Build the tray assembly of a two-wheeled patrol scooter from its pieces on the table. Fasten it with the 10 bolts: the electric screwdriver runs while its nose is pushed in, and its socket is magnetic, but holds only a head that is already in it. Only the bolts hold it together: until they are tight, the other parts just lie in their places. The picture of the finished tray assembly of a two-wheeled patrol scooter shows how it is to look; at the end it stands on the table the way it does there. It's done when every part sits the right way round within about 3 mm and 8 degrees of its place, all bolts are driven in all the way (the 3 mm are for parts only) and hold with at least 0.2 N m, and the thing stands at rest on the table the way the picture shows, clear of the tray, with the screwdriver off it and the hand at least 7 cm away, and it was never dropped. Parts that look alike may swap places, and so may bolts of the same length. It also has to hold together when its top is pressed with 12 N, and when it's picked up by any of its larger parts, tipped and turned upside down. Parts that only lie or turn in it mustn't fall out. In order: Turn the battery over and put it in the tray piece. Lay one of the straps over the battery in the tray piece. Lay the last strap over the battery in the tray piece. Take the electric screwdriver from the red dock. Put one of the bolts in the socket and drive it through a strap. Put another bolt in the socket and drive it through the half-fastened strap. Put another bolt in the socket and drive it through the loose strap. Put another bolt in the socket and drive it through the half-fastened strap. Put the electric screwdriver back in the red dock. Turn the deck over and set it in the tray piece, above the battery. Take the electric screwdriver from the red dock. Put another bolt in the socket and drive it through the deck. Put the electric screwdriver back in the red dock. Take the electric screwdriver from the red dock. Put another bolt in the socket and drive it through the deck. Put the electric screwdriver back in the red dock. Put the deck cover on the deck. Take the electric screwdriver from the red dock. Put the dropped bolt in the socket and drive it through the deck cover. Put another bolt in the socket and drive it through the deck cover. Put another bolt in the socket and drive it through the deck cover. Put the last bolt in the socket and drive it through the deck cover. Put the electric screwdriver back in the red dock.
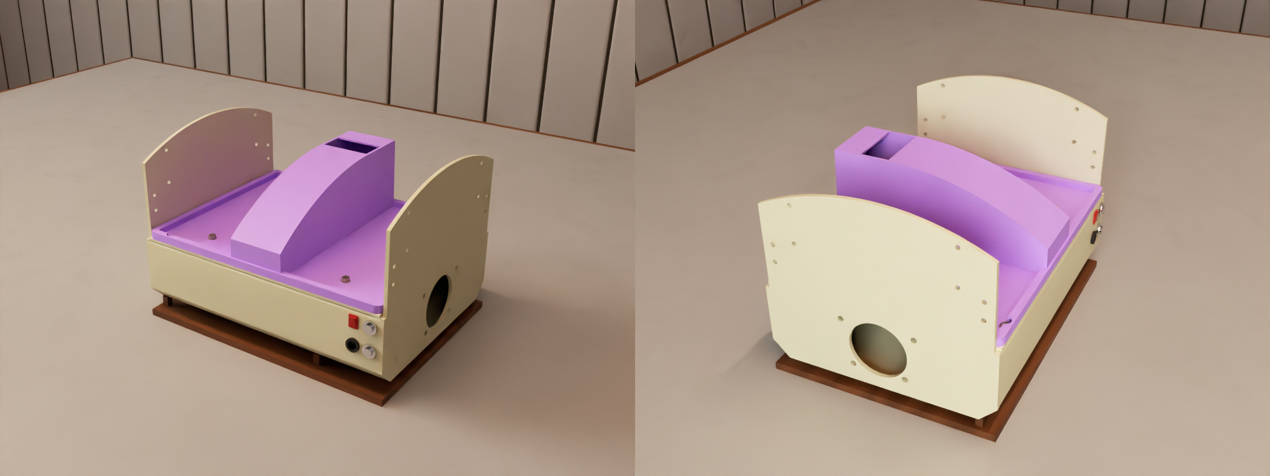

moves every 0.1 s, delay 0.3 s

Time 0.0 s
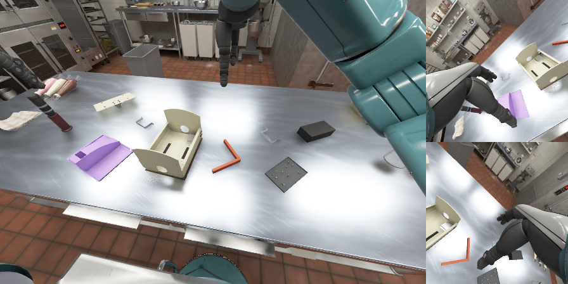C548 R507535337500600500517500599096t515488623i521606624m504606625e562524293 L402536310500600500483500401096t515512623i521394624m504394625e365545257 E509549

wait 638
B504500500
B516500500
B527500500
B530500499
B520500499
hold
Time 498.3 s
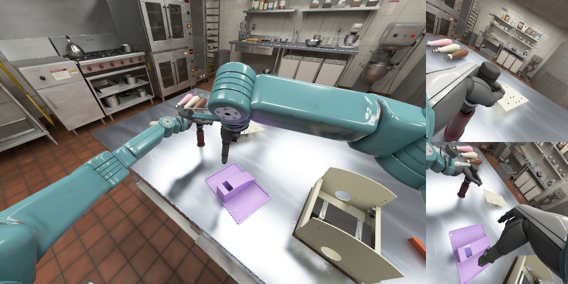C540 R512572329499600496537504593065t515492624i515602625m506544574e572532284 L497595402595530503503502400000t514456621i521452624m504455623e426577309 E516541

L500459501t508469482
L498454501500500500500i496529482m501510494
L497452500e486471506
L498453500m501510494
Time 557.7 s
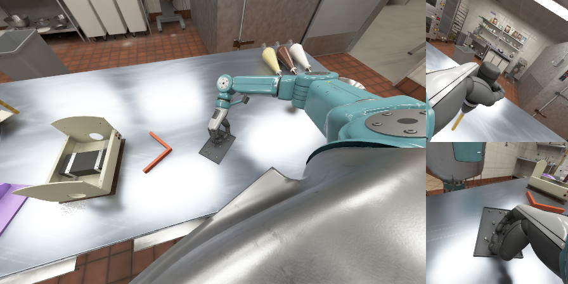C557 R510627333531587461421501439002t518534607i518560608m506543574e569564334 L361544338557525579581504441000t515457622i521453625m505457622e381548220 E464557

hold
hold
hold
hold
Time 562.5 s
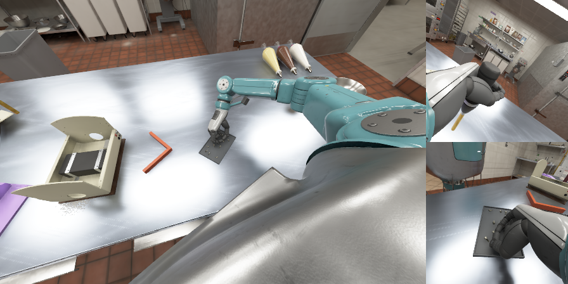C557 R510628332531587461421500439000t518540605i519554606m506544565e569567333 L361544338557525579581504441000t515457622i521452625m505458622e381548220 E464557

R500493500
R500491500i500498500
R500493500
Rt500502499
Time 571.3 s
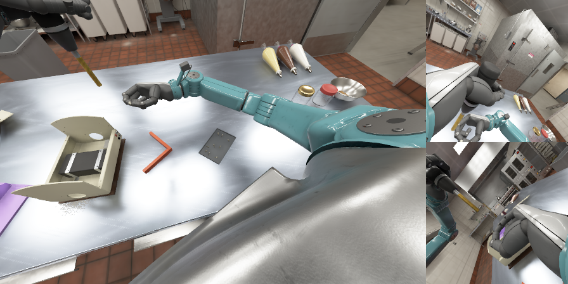C557 R440571324464490407407498537000t519541606i519553607m506544565e544581327 L446519331590525536537503407000t515457622i521452625m505458622e383533228 E464557

R500500500500500500500 L500499499500501501500
hold
hold
hold
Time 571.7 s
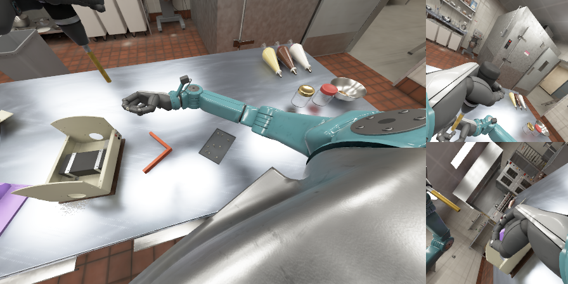C557 R438575324457483411410498544000t519541606i519553607m506544565e544586323 L452517330591525533533503406000t515457622i521452625m505458622e384531230 E464557

hold
E504499
L500500500 E522489
E551472
E582455
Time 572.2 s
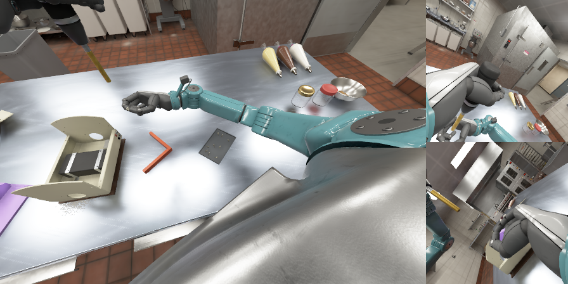C557 R438575324457483411410498544000t519541606i519553607m506544565e544586323 L452517330591525532532504405000t515457622i521452625m505458622e384532231 E464557

E601444
L500499500 E602444
E581455
E549473
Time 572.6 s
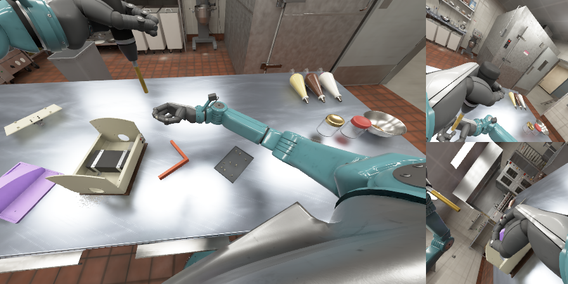C550 R461577334437483424423498564000t519541606i519553607m506544565e563588308 L476519336596525510509504400000t515457622i521452625m505458622e387534256 E477550

hold
hold
hold
hold
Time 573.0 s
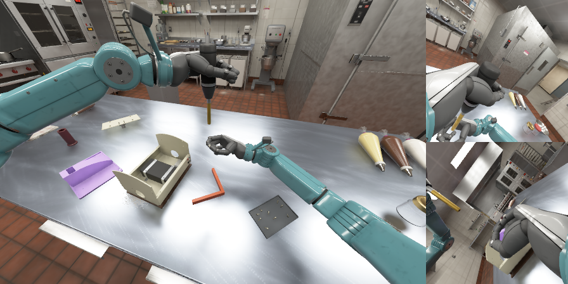C539 R496581339416483448448498585000t519541606i519553607m506544565e585592280 L511523336594525478476504403000t515457622i521452625m505458622e401538289 E496540

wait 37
Rt500503498 L500503500500501501500
L500510500500504501500
L500516500500506500500
L500520500500508500500
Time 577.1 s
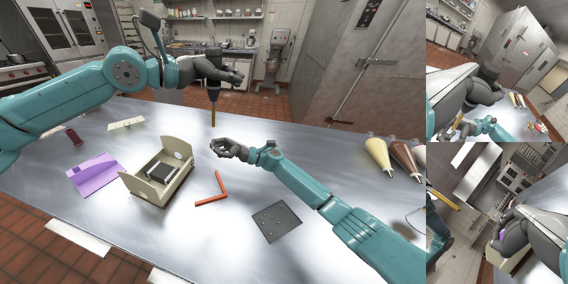C539 R498581339415483450449498586000t519541606i519553607m506544565e586592279 L513523336594525476475504403000t515457622i521452625m505458622e402538290 E497539

L500522499500509501500
L500523499500510501500
L501521500500509500500
L502517499500507500500
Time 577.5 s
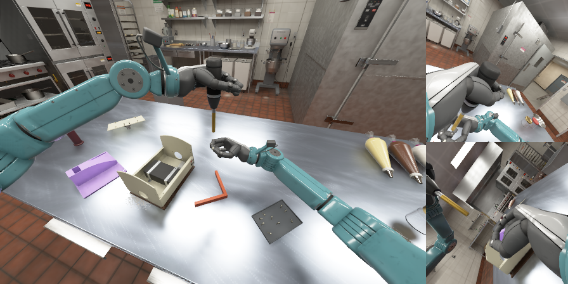C539 R498581339415483450449498586000t518541606i519553607m506544565e586592279 L513529335592525469467503406000t515457622i521452625m505458622e403545291 E497539

L501511499501505501500e504508500
L500505499
hold
hold
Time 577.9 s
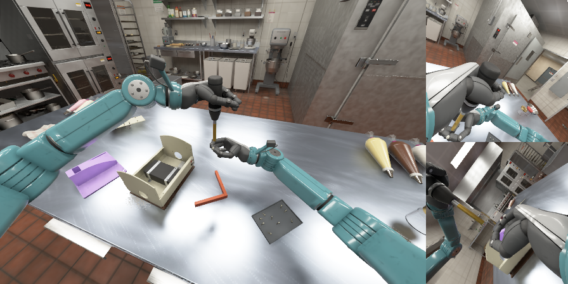C539 R498581339415483450449498586000t518541606i519553607m506544565e586592279 L513538335587525458455503411000t515457622i521452625m505458622e407555292 E497539

hold
hold
hold
L500499500500500500500
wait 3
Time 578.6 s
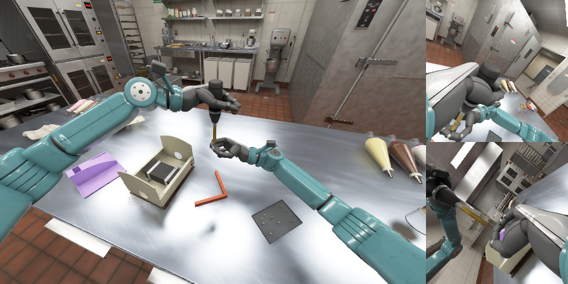C539 R498581339415483450449498586000t518541606i519553607m506544565e586592279 L513540334586525456453503412000t515457622i521452625m505458622e407556292 E497539

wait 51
L499501500500498501500
L498502500500496501500
L498501500501495500500
L499501501501495500500
L499501501500495501500
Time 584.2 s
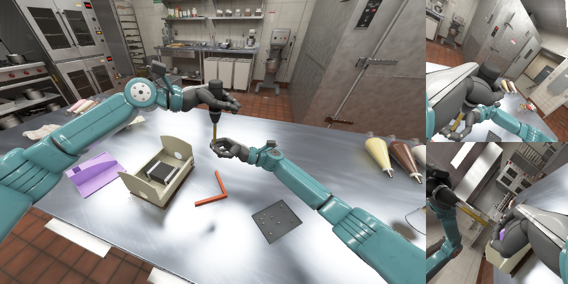C539 R498581339415483450449498586000t518541606i519553607m506544565e585592279 L513540335587525457454503411000t515457622i521453625m505458622e407556291 E497539

L499502501500495501500
L499502500500495500500
L499503500500495500500
L499502500500496500500e493491498
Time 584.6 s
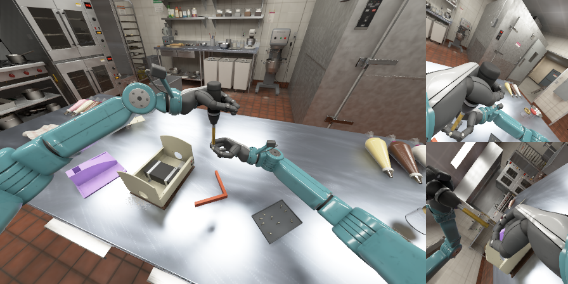C539 R498581339415483450449498586000t518541606i519553607m506544565e586592279 L513541335590525463461503408000t515457622i521453625m505458622e404554290 E497539

L499502501500496501500
L499504501
L500505500
L500504500
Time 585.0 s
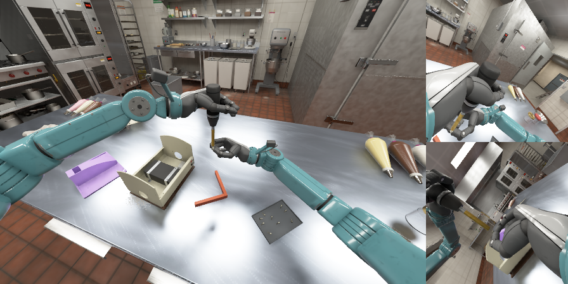C539 R498581339415483450449498586000t518541606i519553607m506544565e586592279 L512542336592524470468504405000t515457622i521453625m505458622e401551289 E497539

hold
L500500500
L499501499
hold
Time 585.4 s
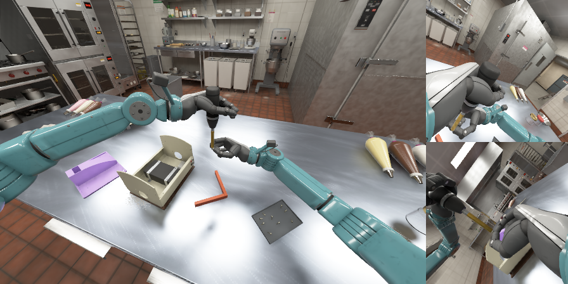C539 R498581338415483450449498586000t518541606i519553607m506544565e586592279 L512544336593525471470503405000t515457622i521453625m505458622e400550289 E497539

hold
L501500500
L502499499
hold
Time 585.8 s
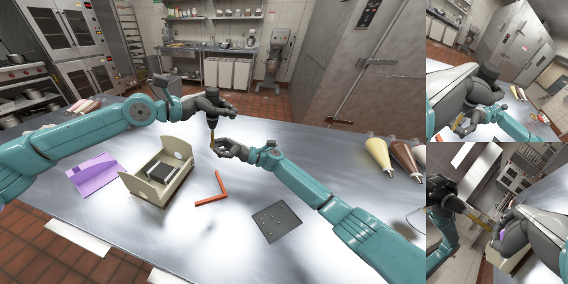C539 R498581338415483450449498586000t518541606i519553607m506544565e586592279 L512544336593525471470503405000t515457622i521453625m505458622e400551289 E497539

hold
L500500501
hold
L500500501
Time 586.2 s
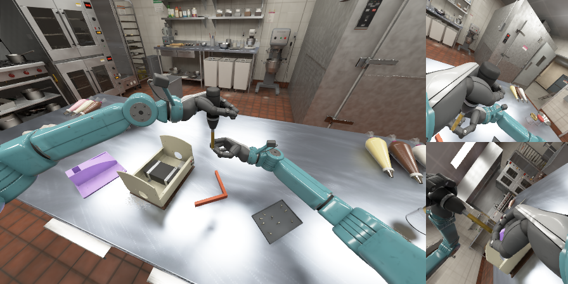C539 R498581338415483450449498586000t518541606i519553607m506544565e586592279 L513544336593525471470503405000t515457622i521453625m505458622e400550289 E497539

L499500501
hold
L499499500
L499499498
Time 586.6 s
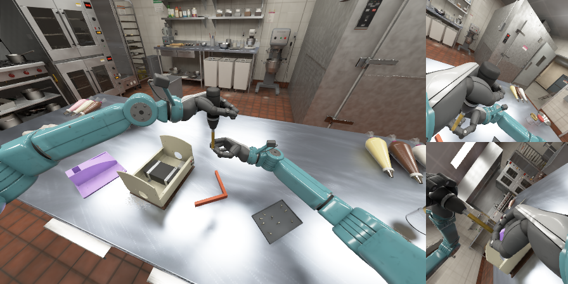C539 R498581338415483450449498586000t518541606i519553607m506544565e586592279 L513544336592525471470503405000t515457622i521453625m505458622e401551289 E497539

hold
L500500498
hold
hold
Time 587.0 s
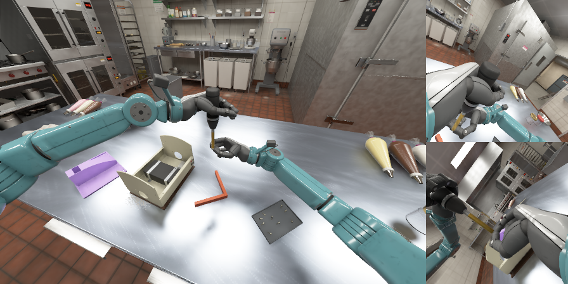C539 R498581338415483450449498586000t518541606i519553607m506544565e586592279 L512544336593525471470503405000t515457622i521453625m505458622e400551289 E497539

Rt500504498 L500499501
hold
L500499501
hold
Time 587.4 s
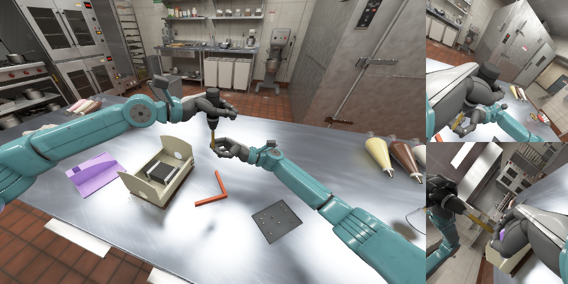C539 R498581338415483450449498586000t518541606i519554607m506544565e586592279 L512544335593525471470503405000t515457622i521453625m505458622e400551289 E497539

hold
L499499500
hold
L499499499
hold
L500499499
hold
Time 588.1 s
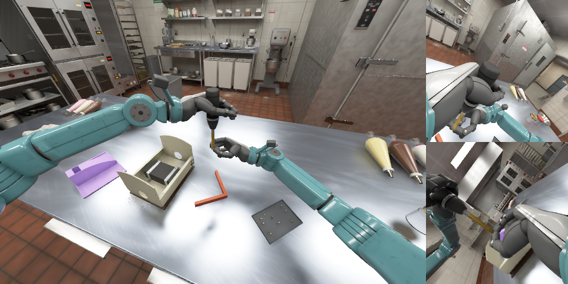C539 R498581338415483450449498586000t518541606i519554607m506544565e586592279 L512544336593525471470503405000t515457622i521453625m505458622e400551289 E497539

hold
L500499501
L500495501
L500490501
L502487501
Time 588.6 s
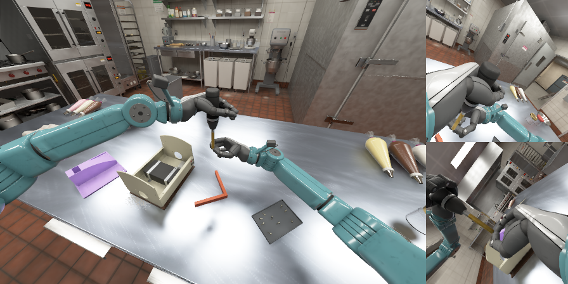C539 R498581338415483450449498586000t518541606i519554607m506544565e586592279 L512544335593525471470503405000t515457622i521453625m505458622e400551289 E497539

Rt500502499 L503489502
R500500500i500498499 L503493502
L500500500
hold
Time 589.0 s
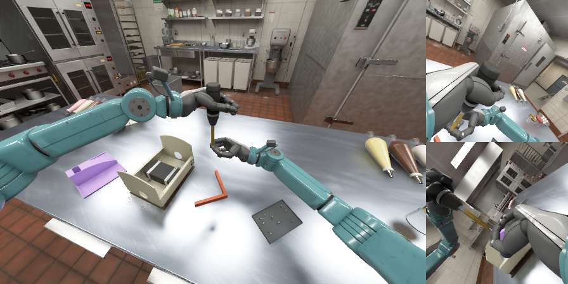C539 R498581338415483450449498586000t518542605i519553607m506544565e586592279 L513541336593525471470503405000t515457622i521453625m505458622e401550289 E497539

hold
hold
hold
hold
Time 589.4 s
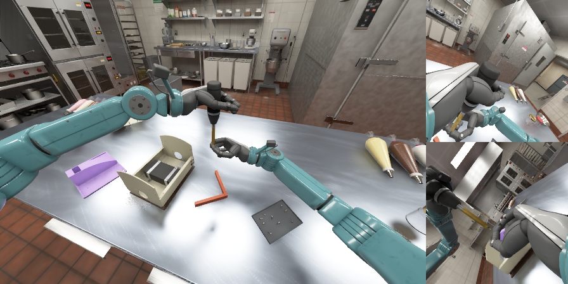C539 R498581338415483450449498586000t518542606i519553607m506544565e586592279 L513540336593525471470503405000t515457622i521453625m505458622e402549290 E497539

hold
hold
hold
hold
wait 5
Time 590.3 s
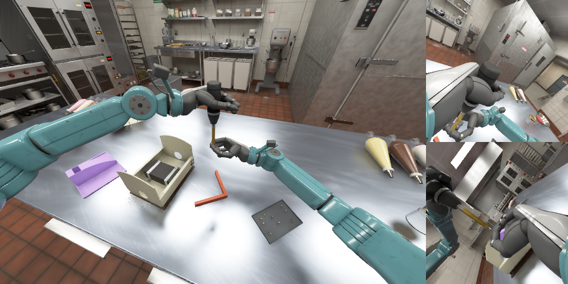C539 R498581338415483450449498586000t518542606i519553607m506544565e586592279 L513540336593525471470503405000t515457622i521453625m505458622e401549290 E497539

hold
hold
hold
Li496534476
Lt513468482
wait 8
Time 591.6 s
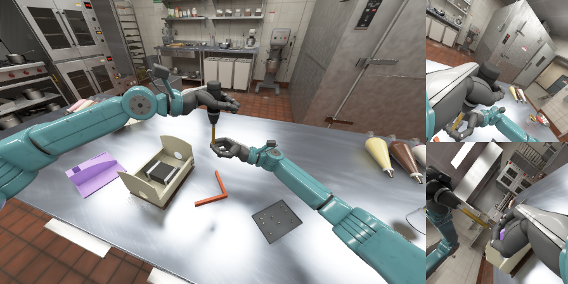C539 R498581338415483450449498586000t518542606i519553607m506544565e586592279 L513540336593525471470503405000t515457622i521453625m505458622e401549290 E497539

hold
hold
hold
hold
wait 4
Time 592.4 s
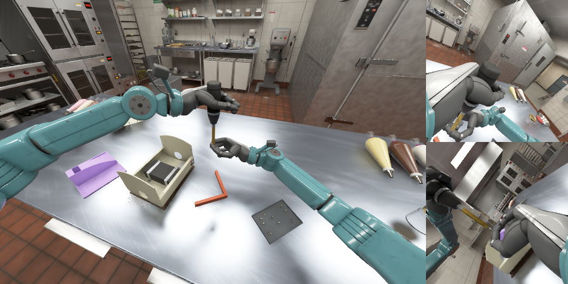C539 R498581338415483450449498586000t518542606i519553607m506544565e586592279 L513540336593525471470503405000t515457622i521453625m505458622e401549290 E497539

hold
hold
hold
hold
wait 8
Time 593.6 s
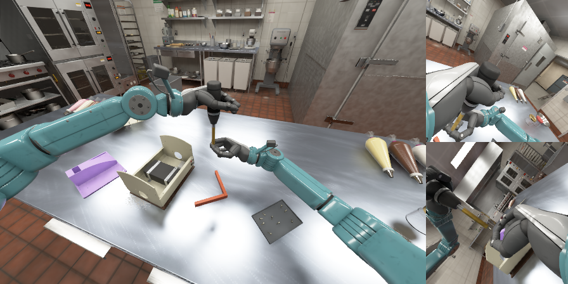C539 R498581338415483450449498586000t518542606i519553607m506544565e586592279 L513540336593525471470503405000t515457622i521453625m505458622e401549290 E497539

hold
hold
hold
hold
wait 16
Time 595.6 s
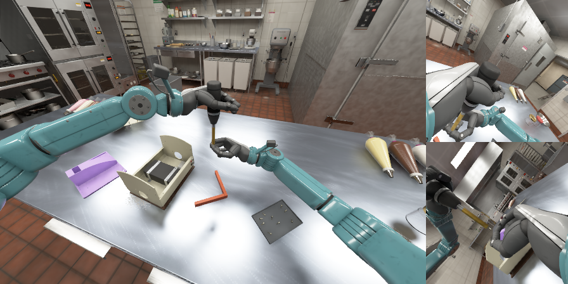C539 R498581338415483450449498586000t518542606i519553607m506544565e586592279 L513540336593525471470503405000t515457622i521453625m505458622e401549290 E497539

hold
hold
hold
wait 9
R502500500 L499499500
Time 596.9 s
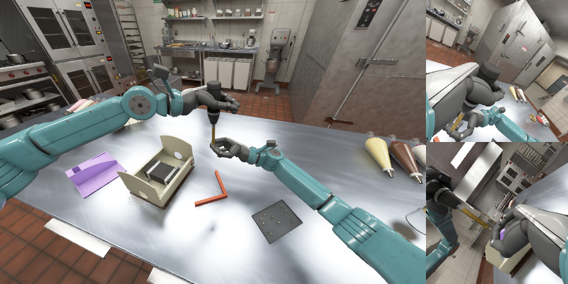C539 R498581338415483450449498586000t518542606i519553607m506544565e586592279 L513540336593525471470503405000t515457622i521453625m505458622e401549290 E497539

R511502500t500500499i500501500m500500502 L495500501500496501500
R521503501t500495501i500504501m500499505 L491501503500491501500
R522496500502498497500t500493501i499506501m500498506e509496498 L488502503500487501500
R520486499505495493500t500493501i499505501m500500507 L486503503500484501500
R524483492508491489500 L484502505500483500500
R532487486510489486500m500500502 L484502508500482500500
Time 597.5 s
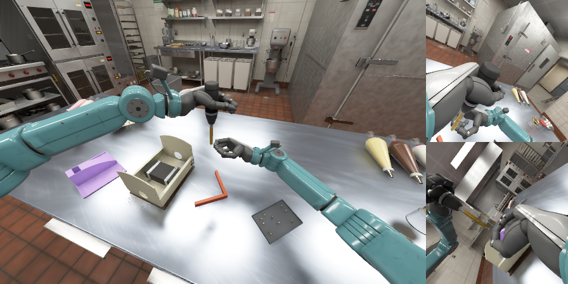C539 R502582339415483450449498586000t518541605i519554607m506544567e588592278 L511541337594525477476503403000t515457622i521453625m505458622e399546288 E497539

R539494482512488485500m500500501 L484502509501482500500
R542500482513488485500 L484501507501482500500
R541508483514487486500 L484502507500482501500
R539514483515487487500 L484502507500482501500e503509500
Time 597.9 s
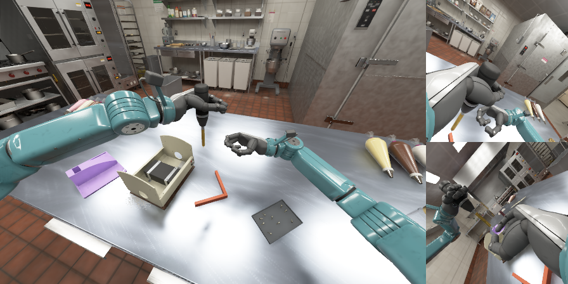C539 R514577335420502440440498580002t518534606i518559608m506543573e596585279 L505542340597525501500503400000t515457622i521453625m505458622e395551285 E497539

R537524483516488489500 L485503508500482501500
R535531483517488490500 L486504507500482501500
R534534484517488490500 L487504506500482501500
R533534485517488489500 L487503507500482501500e510504506
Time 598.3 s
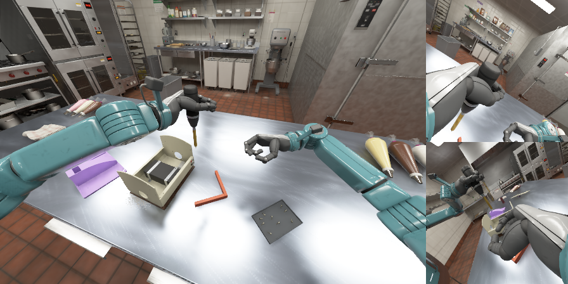C539 R532581327435530430426497567002t518534606i518559608m506543574e605577278 L497543345593525526526503404000t515457622i521453625m505458622e396558284 E497539

R535535485517488489500 L486505507500482501500
R537535484517487490500 L486506507500482501500
R536535483517488490500e517493484 L486506507499482501500e514502507
R533534482517488490500 L487505507499482501500
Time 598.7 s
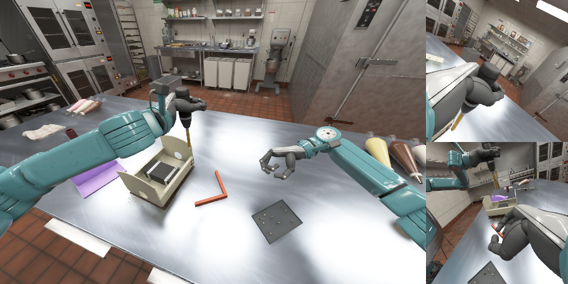C539 R547596320454557432415494553002t518534606i518559608m506543574e610576274 L491545349583525550551503414000t515457622i521453625m505458622e399562286 E497539

R530532482516489490500 L487504508500482501500
R525530485514491492500 L487504508500482501500e518500509
R515526491509494495500 L488503508499482501500
R505522496 L488502508499482501500
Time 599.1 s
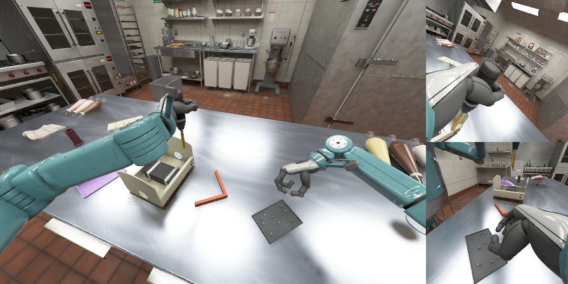C539 R563612313475578443407496536002t518534606i518559608m506543574e616573267 L484547353567525570572503430000t515457622i521453625m505458622e404563288 E497539

R500513499 L486503509499482501500
L485504509500482500500e522509504
L485504509500482500500e524513503
L486504509499482500500e525512503
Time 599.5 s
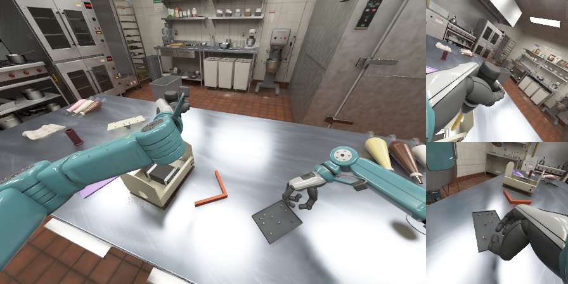C539 R571623309487587452404500526002t518534606i518559608m506543574e619574261 L477548357546525585587504452000t515457622i521453625m505458622e412564291 E497539

L487503509499482501500
L487503509500482501500e524504503
L488503509500482500500e527510501
L488504509500482500500e532515498
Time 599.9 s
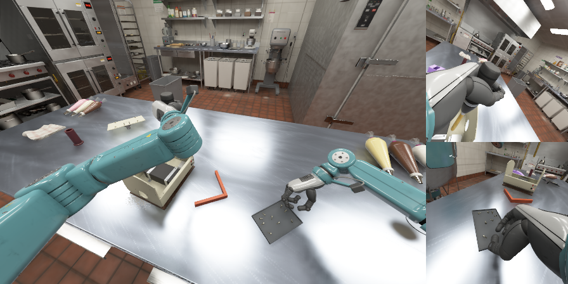C539 R571625309487587452404500526002t518534606i518559608m507543574e619574261 L470550361522525594597503476000t515457622i521453625m505458622e421568293 E497539

L486504509500482500500e532513497
L485505509500482500500e529509497
R500500500 L488510508500485500500
L492518507500489500500e517508496
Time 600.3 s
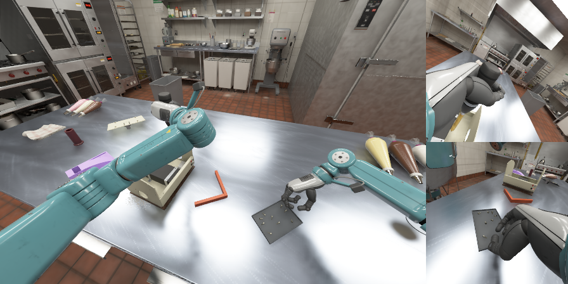C539 R571625309487587452404500526002t518534606i518559608m506543574e619574261 L463552365496525597600504503000t515457622i521453625m505458622e432572293 E497539

L495530504499494500500
L498541502499498500500
L500546501
L500548500
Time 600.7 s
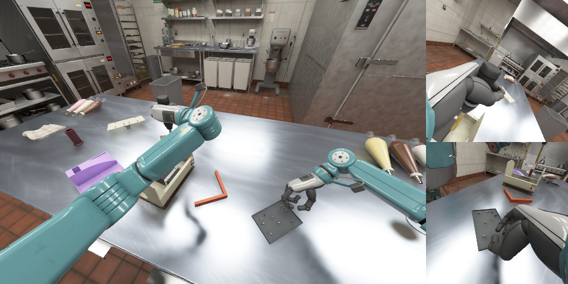C539 R571625309487587452404500526002t518534606i518559608m507543574e619574261 L457556369475524594597504525000t515457622i521453625m505458622e442576292 E497539

L501545500
L501540501
L502532500e501506496
L501523499
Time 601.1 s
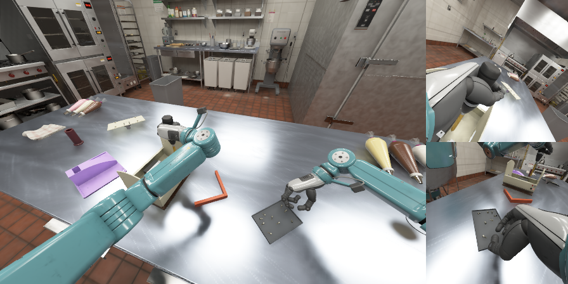C539 R571624309487587452404500526002t518534606i518559608m506543574e619574261 L457576370473525593596504527000t515457622i521453625m505458622e443585286 E497539

L500511500
L500503500
hold
hold
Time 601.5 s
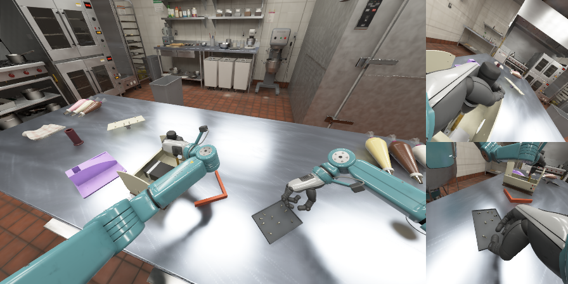C539 R571624309487587452404500526002t518534606i518559608m507543574e619574261 L457590370473524593596504527000t515457622i521453625m505458622e444589283 E497539

hold
L500499500499500499500
E501501
E516504
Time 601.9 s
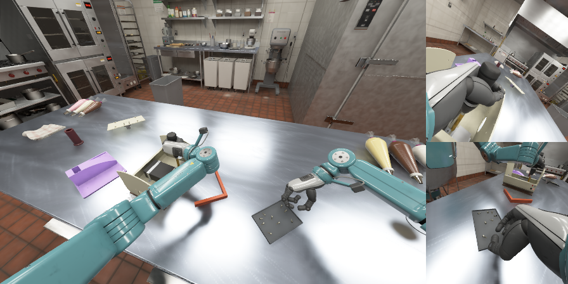C539 R571624309487587452404500526002t518534606i518559608m506543574e619574261 L457591370473525593596504527000t515457622i521453625m505458622e444589283 E497539

E543510
E571516
E585519
E576518
